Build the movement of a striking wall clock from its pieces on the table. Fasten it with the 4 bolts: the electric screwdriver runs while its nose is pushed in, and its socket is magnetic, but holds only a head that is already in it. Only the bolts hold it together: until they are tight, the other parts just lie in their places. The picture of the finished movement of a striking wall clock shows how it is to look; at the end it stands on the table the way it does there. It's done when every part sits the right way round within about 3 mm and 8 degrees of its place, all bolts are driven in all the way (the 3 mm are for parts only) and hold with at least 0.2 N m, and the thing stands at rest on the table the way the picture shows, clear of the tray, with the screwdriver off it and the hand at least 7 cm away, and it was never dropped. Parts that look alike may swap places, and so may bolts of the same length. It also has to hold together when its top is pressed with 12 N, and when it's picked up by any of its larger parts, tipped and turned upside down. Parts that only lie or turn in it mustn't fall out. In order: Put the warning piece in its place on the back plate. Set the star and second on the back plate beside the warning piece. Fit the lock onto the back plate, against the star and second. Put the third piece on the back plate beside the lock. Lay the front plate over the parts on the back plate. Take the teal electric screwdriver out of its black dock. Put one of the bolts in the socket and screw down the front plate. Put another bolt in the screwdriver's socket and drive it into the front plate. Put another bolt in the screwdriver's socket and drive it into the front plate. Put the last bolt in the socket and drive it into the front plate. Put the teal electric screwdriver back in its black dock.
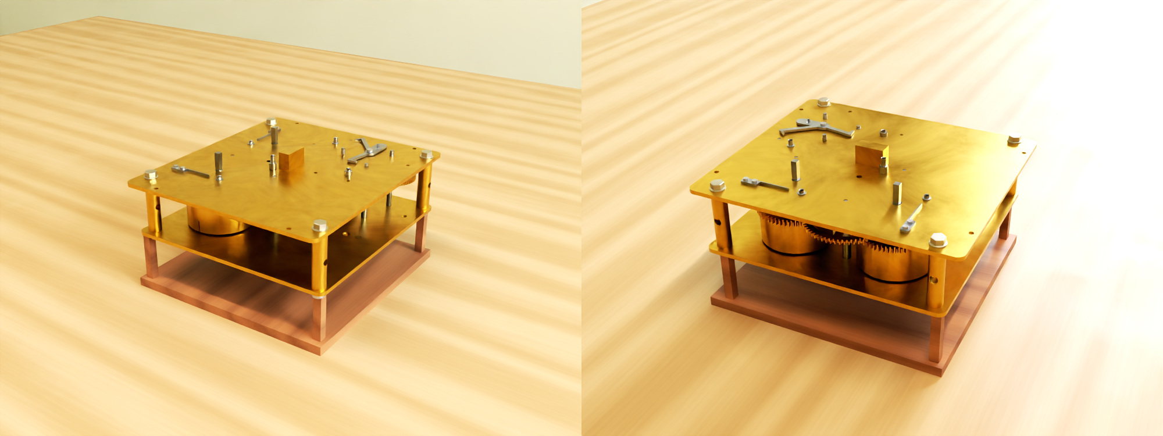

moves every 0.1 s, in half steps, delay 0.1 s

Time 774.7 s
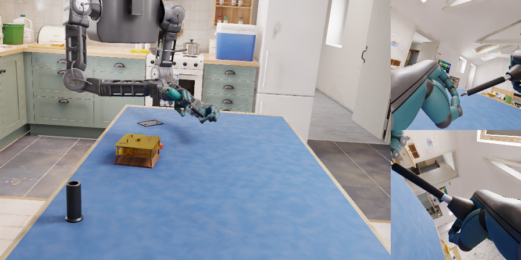C516 R495595635522558421575439476000t514533623i519539621m506542577r490538574e374579683 L518611665484537408425556536000t518461606i519450608m506456566r490458559e459582787

B496503483
Ri505477484 B496503484
Ri505478484 B496503485
B496503485
Ri506476483 B497502487
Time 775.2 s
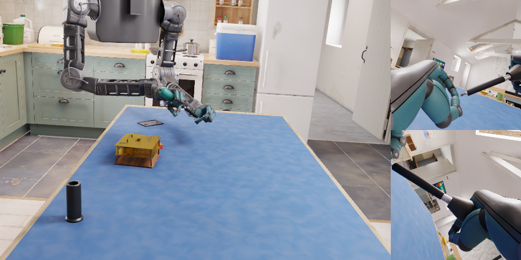C516 R487595633517558420574439471000t514533623i519539621m506542577r490538574e370579689 L512611662478537410428556540000t518461606i519450608m506456566r490458559e461582787

B497501489
B498501491
B499502492
B499501495
B499500497
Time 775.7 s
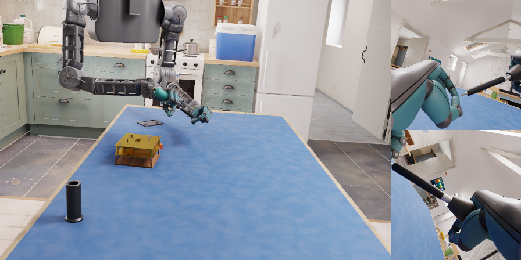C516 R482595632514558420573439468000t514533623i519539621m506542577r490538574e367579692 L508611660474537411429556543000t518461606i519450608m506456566r490458559e462582787

hold
hold
hold
hold
hold
